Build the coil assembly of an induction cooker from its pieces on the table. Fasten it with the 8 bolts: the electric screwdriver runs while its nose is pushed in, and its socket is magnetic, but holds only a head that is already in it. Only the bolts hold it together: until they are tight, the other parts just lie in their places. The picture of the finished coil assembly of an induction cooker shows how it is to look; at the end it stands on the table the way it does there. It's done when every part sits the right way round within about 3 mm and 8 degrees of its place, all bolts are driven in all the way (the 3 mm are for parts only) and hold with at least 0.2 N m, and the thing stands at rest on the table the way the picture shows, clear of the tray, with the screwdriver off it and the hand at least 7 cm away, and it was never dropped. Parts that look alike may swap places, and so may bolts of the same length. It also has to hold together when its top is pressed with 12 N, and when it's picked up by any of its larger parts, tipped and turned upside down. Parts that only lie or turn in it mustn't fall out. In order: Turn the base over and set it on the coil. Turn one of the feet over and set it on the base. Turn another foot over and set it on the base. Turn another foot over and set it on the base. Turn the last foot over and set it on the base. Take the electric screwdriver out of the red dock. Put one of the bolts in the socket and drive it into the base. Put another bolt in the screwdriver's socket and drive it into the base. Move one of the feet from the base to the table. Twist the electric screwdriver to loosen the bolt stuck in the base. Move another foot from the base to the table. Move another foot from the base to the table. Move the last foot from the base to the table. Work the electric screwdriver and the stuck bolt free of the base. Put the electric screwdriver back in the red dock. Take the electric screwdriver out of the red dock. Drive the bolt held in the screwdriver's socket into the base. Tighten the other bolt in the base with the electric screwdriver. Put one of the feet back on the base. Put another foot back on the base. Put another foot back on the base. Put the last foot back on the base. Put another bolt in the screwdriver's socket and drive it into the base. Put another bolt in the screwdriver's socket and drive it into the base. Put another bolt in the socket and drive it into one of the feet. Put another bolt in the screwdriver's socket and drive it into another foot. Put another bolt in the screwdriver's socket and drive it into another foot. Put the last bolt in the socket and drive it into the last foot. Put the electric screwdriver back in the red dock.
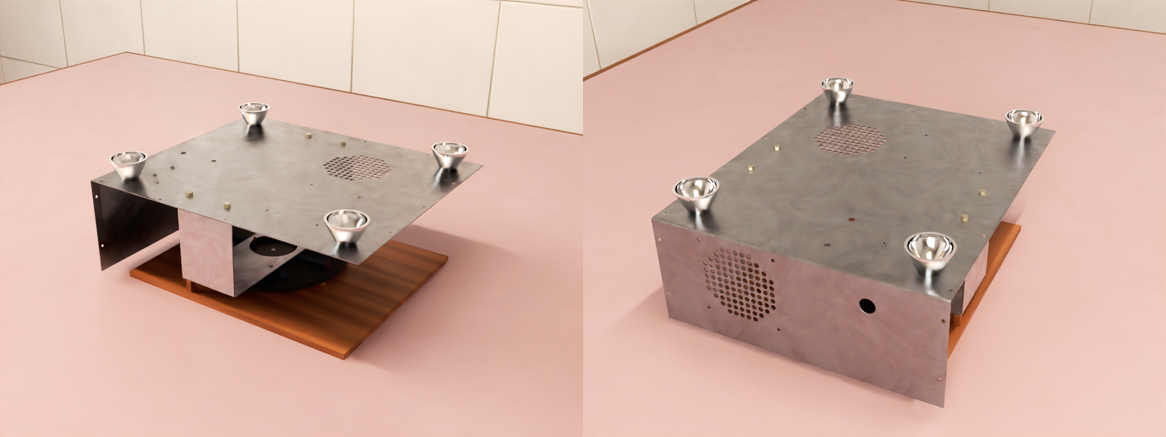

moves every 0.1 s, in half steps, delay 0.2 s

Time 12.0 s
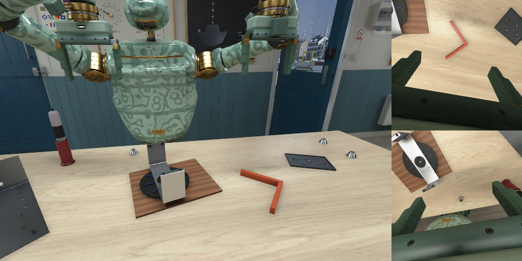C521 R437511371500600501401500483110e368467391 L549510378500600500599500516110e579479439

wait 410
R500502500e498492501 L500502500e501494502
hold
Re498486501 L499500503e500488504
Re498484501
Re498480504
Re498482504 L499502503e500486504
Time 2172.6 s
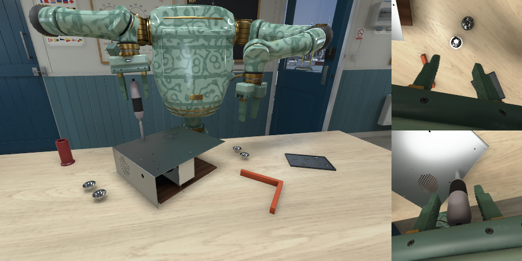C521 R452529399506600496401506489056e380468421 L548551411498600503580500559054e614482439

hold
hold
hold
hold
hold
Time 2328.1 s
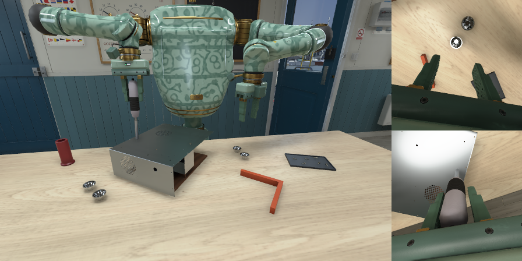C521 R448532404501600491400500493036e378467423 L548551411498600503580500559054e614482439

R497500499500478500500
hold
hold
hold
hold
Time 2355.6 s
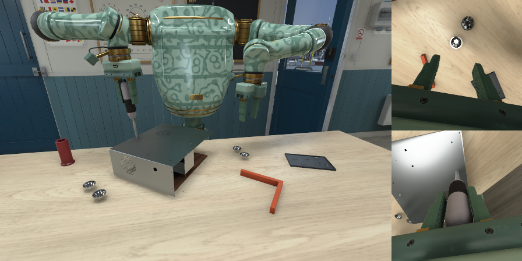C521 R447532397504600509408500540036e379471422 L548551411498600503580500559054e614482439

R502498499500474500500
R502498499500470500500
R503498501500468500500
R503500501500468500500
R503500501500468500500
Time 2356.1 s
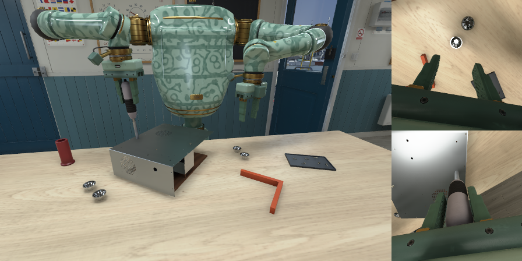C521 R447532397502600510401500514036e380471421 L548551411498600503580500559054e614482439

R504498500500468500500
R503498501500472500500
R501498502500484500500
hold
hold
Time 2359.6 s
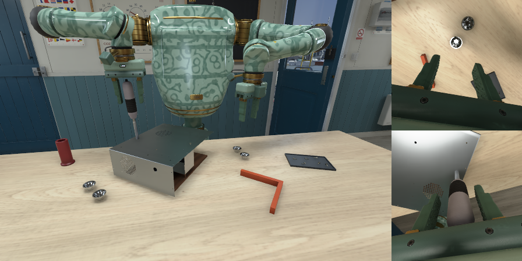C521 R448532397500600510400501491056e381469419 L548551411498600503580500559054e614482439

hold
hold
hold
hold
hold
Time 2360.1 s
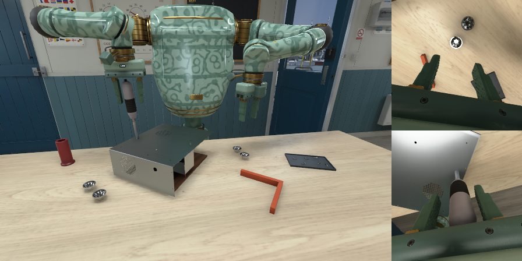C521 R448532397500600510400501491056e381469419 L548551411498600503580500559054e614482439

hold
hold
hold
hold
hold
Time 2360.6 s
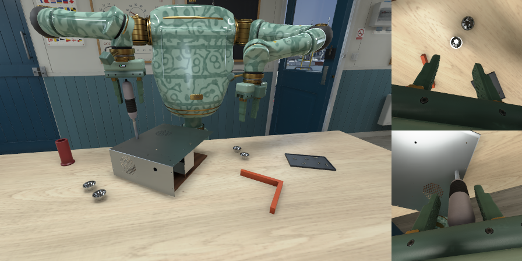C521 R448532397500600510400501491056e381469419 L548551411498600503580500559054e614482439

hold
hold
hold
hold
hold
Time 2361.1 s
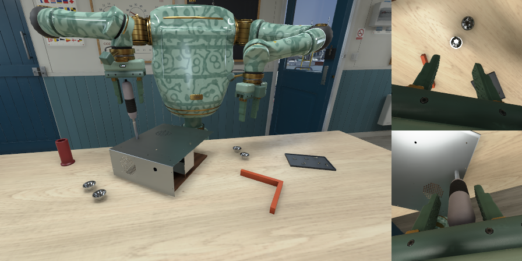C521 R448532397500600510400501491056e381469419 L548551411498600503580500559054e614482439

hold
hold
hold
hold
hold
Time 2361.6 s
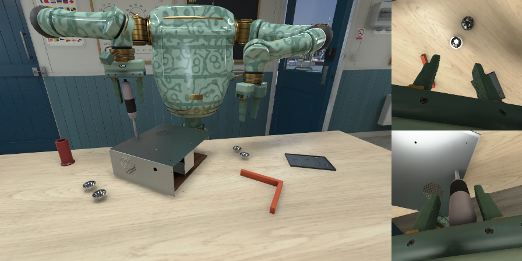C521 R448532397500600510400501491056e381469419 L548551411498600503580500559054e614482439

hold
hold
hold
hold
hold
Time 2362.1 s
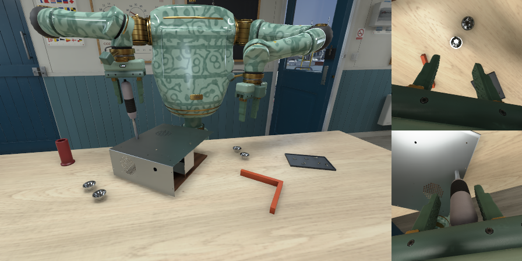C521 R448532397500600510400501491056e381469419 L548551411498600503580500559054e614482439

hold
hold
hold
hold
hold
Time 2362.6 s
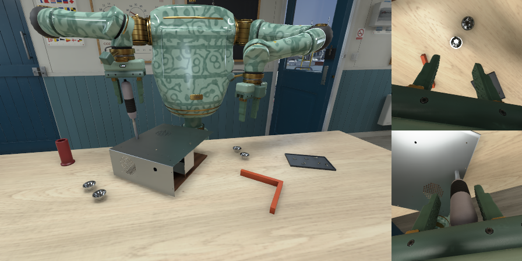C521 R448532397500600510400501491056e381469419 L548551411498600503580500559054e614482439

hold
hold
hold
hold
hold
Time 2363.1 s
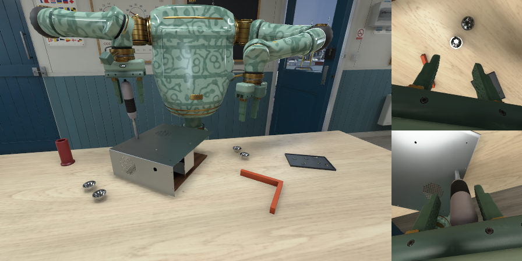C521 R448532397500600510400501491056e381469419 L548551411498600503580500559054e614482439

hold
hold
hold
hold
hold
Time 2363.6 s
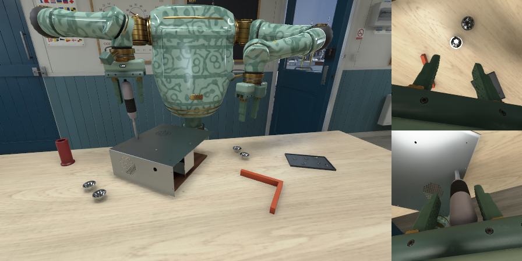C521 R448532397500600510400501491056e381469419 L548551411498600503580500559054e614482439

hold
hold
hold
R500498500499508503503
R497500499499522503500
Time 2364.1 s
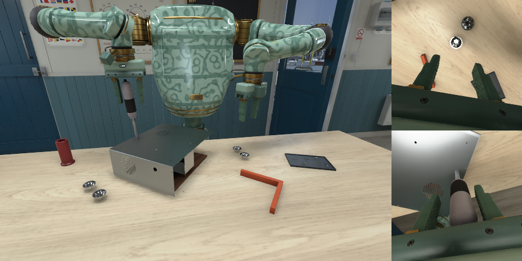C521 R448532397500600510400500492058e381469419 L548551411498600503580500559054e614482439

R497500499499532503495
R498500501499534503500
R499500503501534502500
R499498503501536502500
R498498501499536503500
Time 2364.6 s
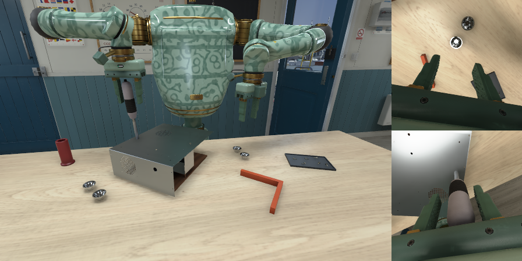C521 R448532397500599510403498523054e381470419 L548551411498600503580500559054e614482439

R498500501499536503500
R499500503499536503500
R499500503499534503500
R501498502501534502500
R500498500501534502500
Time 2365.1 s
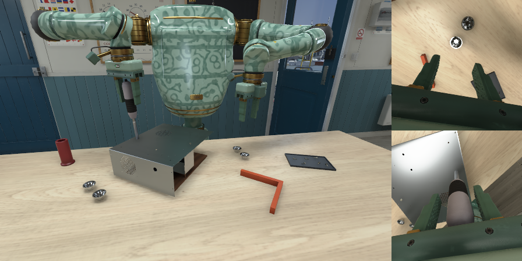C521 R447532398500600510414495551054e380472420 L548551411498600503580500559054e614482439

R498500501501534502500
R498500501499536503500
R500498500499536503500
R500498500501534502500
R498500501501536502500
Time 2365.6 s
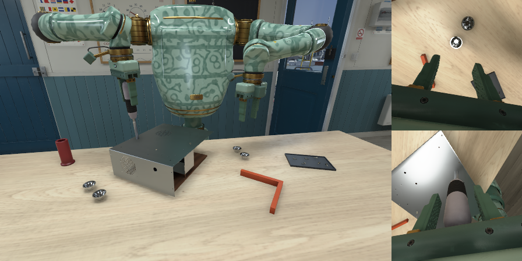C521 R447532398502600510437493577054e380473421 L548551411498600503580500559054e614482439

R498500501499536503500
R499498503499534503500
R499500503501534502500
R499500503501536502500
R500500500501536502500
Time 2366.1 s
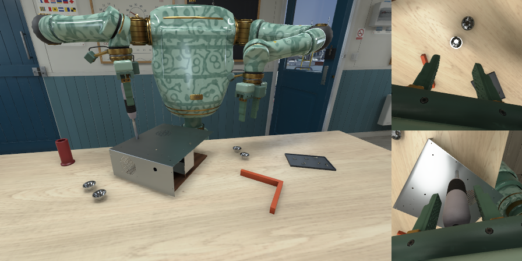C521 R447532398503599510466492594054e379475422 L548551411498600503580500559054e614482439

R500498500502534503500
R501498502502534503500
R501498502501536502500
R498500501499536503500
R498500501500536504500
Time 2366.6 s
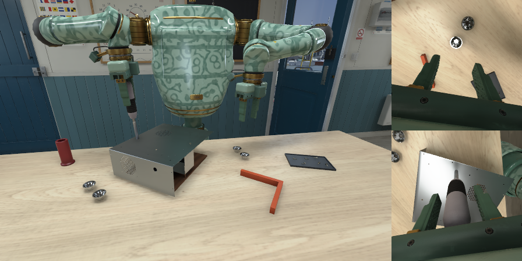C521 R447532398504599510501490599054e379476422 L548551411498600503580500559054e614482439

R501500502502534503500
R500500500502534503500
R500500500502536503500
R500500500501536502500
R500500500499534503500
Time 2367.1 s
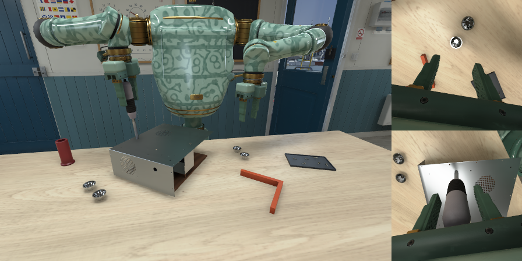C521 R447532398504599510538489592054e379477422 L548551411498600503580500559054e614482439

R498498501500534504500e500496500
R500498500502534503500
R500500500501536502500
R501502502501536502500
R500500500500534504500
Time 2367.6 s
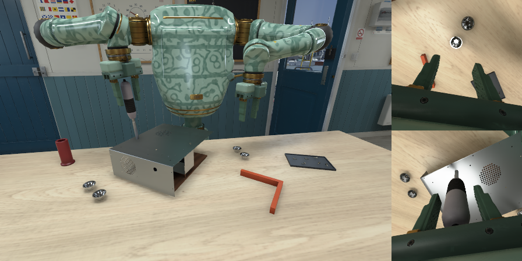C521 R447532398504599510567490573054e379478423 L548551411498600503580500559054e614482439

R500498500500534504500
R501498502502536503500
R501500502502536503500
R500498500501534502500
R500498500501534502500
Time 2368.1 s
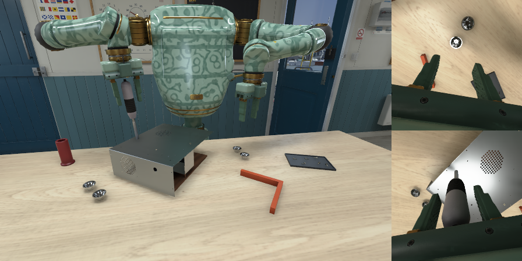C521 R447532398504599510587492549054e379479423 L548551411498600503580500559054e614482439

R501500502500534504500
R501500502500536504500
R500498500502536503500
R498498501502534503500
R499498503499534503500
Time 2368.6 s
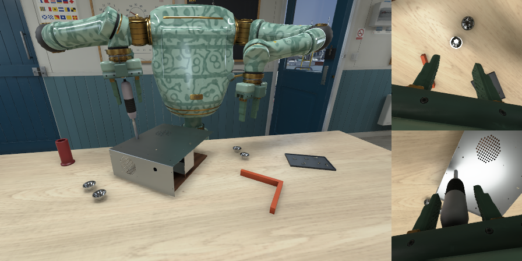C521 R447532397504599510598494517054e379481423 L548551411498600503580500559054e614482439

R499498503499536503500
R498500501502536503500
R500500500502534503500
R502500499501534502500
R501500502501534502500
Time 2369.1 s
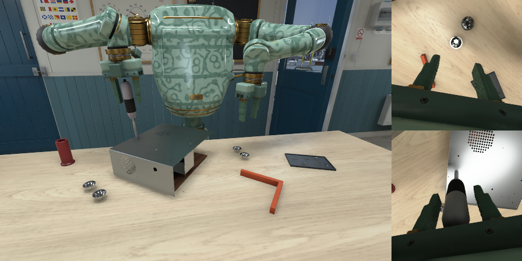C521 R447532397504599509598498480054e379482423 L548551411498600503580500559054e614482439

R499500503502528503500
R498498501501514502500
R500498500
hold
hold
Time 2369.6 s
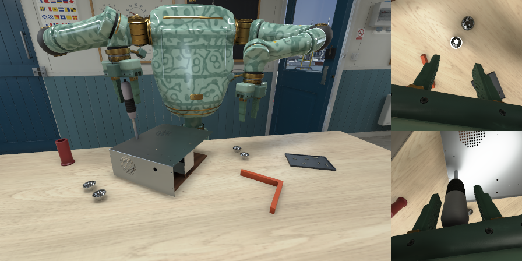C521 R447532398505599509593499464054e379483424 L548551411498600503580500559054e614482439

hold
hold
hold
hold
hold
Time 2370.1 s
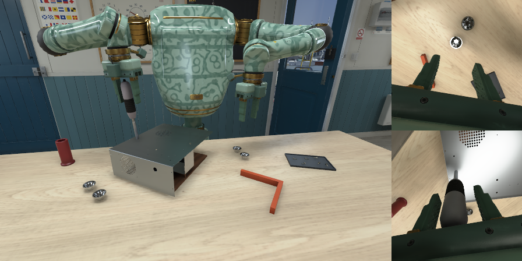C521 R447532398505599509593499464054e379483424 L548551411498600503580500559054e614482439

hold
hold
hold
hold
hold
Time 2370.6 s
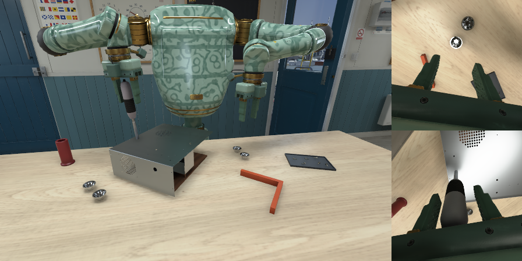C521 R447532398505599509593499464054e379483424 L548551411498600503580500559054e614482439

hold
hold
hold
R501500502500500500482
hold
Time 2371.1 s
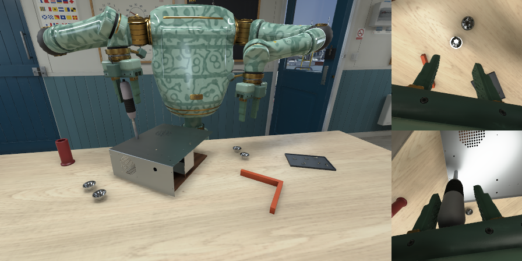C521 R447532398505599509593499464054e379483424 L548551411498600503580500559054e614482439

hold
hold
hold
hold
hold
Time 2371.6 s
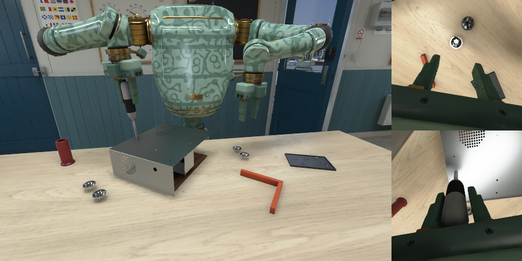C521 R447532398505599509593499464036e379483423 L548551411498600503580500559054e614482439

hold
hold
hold
hold
hold
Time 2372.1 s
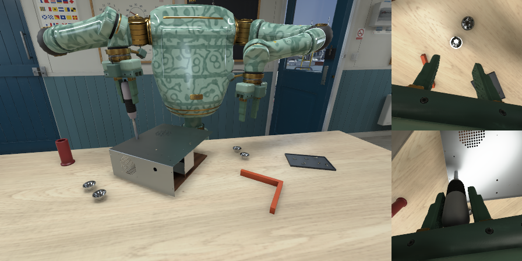C521 R447532398505599509593499464036e379483423 L548551411498600503580500559054e614482439

hold
R500500500498498501500
R500500500498486501500
R501500502499474503500
R503500501499470503500
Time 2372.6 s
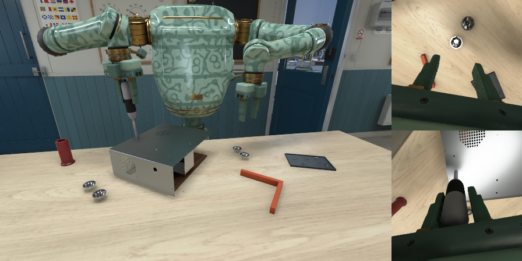C521 R447532398504600509595499468036e379483423 L548551411498600503580500559054e614482439

R504500500498468501500
R504498500500468500500
R503498501500468500500
R502498499500470500500
R503498501500472500500
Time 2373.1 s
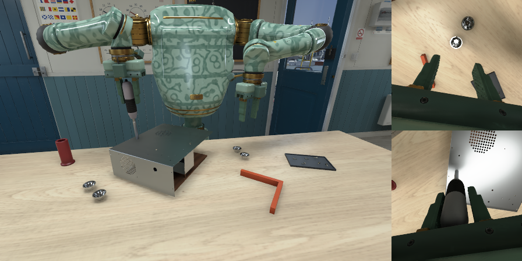C521 R448532397500600509600500501036e381481421 L548551411498600503580500559054e614482439

R503498501500482500500
hold
hold
hold
hold
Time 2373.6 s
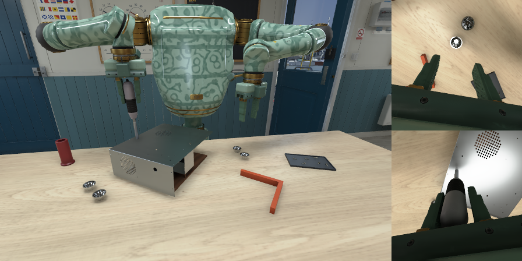C521 R448532397499600509599500512036e382480420 L548551411498600503580500559054e614482439

hold
hold
hold
hold
hold
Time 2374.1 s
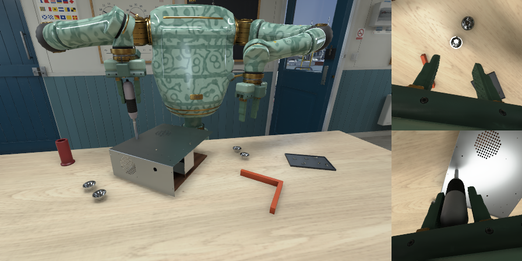C521 R448532397499600509599500512036e382480420 L548551411498600503580500559054e614482439

hold
R501500502500490500500
R504500502500476500500
R505498501500470500500
R505498501500468500500
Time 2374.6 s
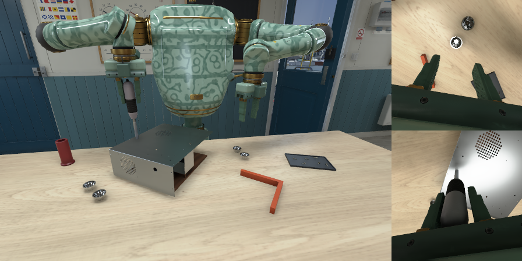C521 R449532398498600509598500520036e382480419 L548551411498600503580500559054e614482439

R504500502500468500500
R502500503500468500500
R502498503500468500500
R504498502500470500500
R503500501500480500500
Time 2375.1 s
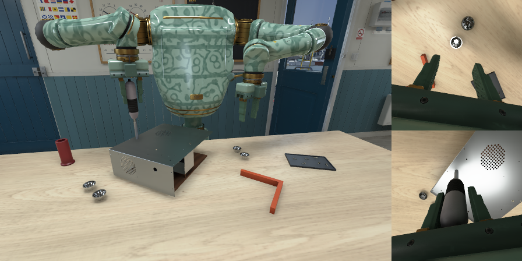C521 R450532398495600508585500552036e384478418 L548551411498600503580500559054e614482439

R501500502500492500500
hold
hold
hold
hold
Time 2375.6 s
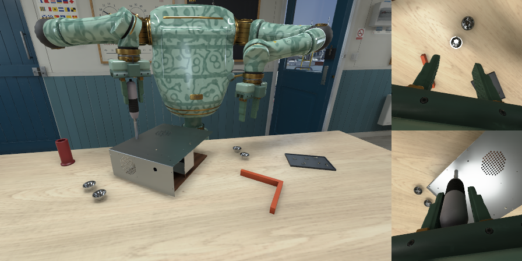C521 R450532398495600507582500557036e384478417 L548551411498600503580500559054e614482439

hold
hold
hold
hold
hold
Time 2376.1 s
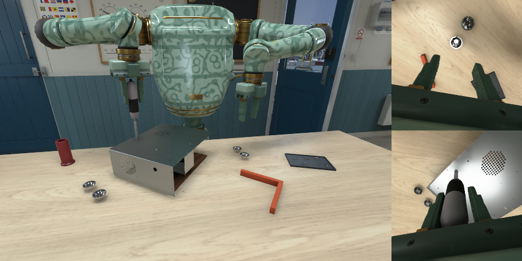C521 R450532398495600507582500557036e384478417 L548551411498600503580500559054e614482439

R500498500500494500500
R501498502500480500500
R502500503500472500500
R502500503500468500500
R502500503500468500500
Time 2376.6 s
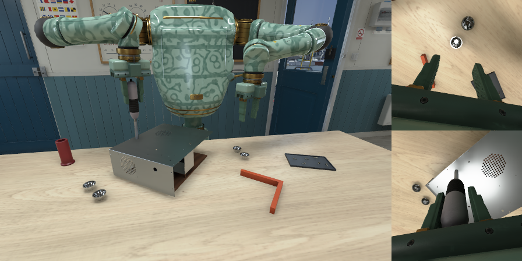C521 R450532398493600507572500569036e385477417 L548551411498600503580500559054e614482439

R502498503500468500500
R502500503500470500500
R504500502500470500500
R504498502500474500500
hold
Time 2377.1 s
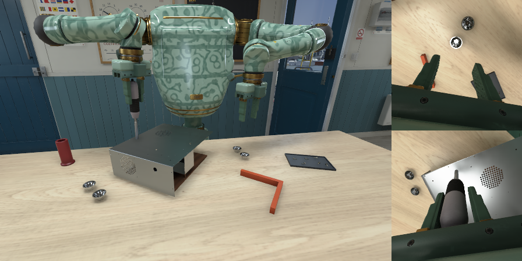C521 R451532399492600505550500586036e385475416 L548551411498600503580500559054e614482439

hold
hold
hold
hold
hold
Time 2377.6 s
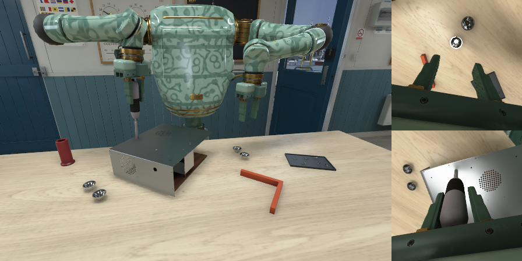C521 R451532399492600504546500589036e386475415 L548551411498600503580500559054e614482439

hold
hold
hold
hold
R498500501500498500500
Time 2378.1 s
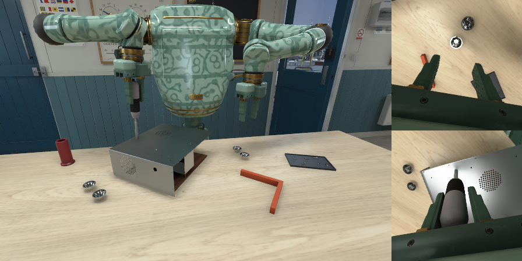C521 R451532399492600504546500589036e386475415 L548551411498600503580500559054e614482439

R499500503500486500500
R502500503499474498500
R502498503499470498500
R502498503500468500500
R502498503500468500500
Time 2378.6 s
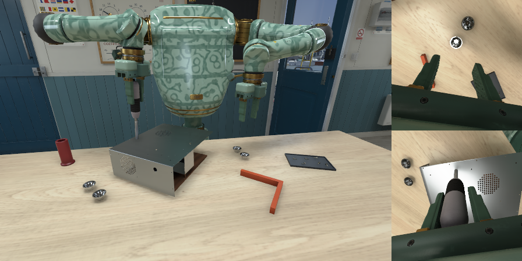C521 R451532400492600503531500595036e385474416 L548551411498600503580500559054e614482439

R500498504500470500500
R499498505500470500500
R500500504500470500500
R502500503500480500500
R501498502
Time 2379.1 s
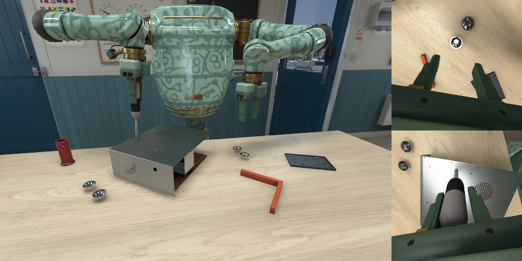C521 R451532401491600500499500600036e385472415 L548551411498600503580500559054e614482439

hold
hold
hold
hold
hold
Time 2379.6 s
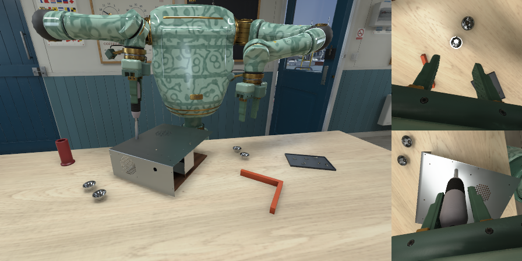C521 R451532401491600500498500600036e385472415 L548551411498600503580500559054e614482439

hold
hold
hold
hold
hold
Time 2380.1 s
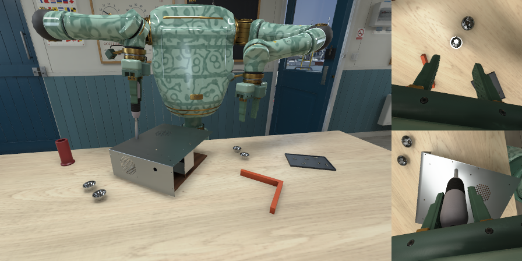C521 R451532401491600500498500600036e385472415 L548551411498600503580500559054e614482439

R499500503500496500500
R499500503500484500500
R499500503499474503500
R499498503499468503500
R500498504500468500500
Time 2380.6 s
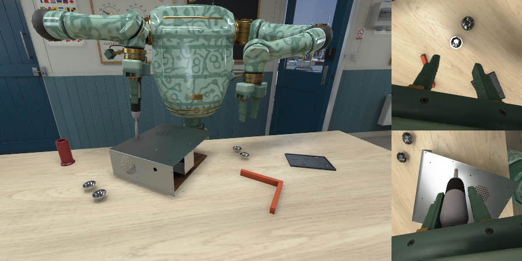C521 R451532401490600498484500599036e386472415 L548551411498600503580500559054e614482439

R499500505500470500500
R498500504500468500500
R498498504500468500500
R498498504500474500500
R499500503500486500500
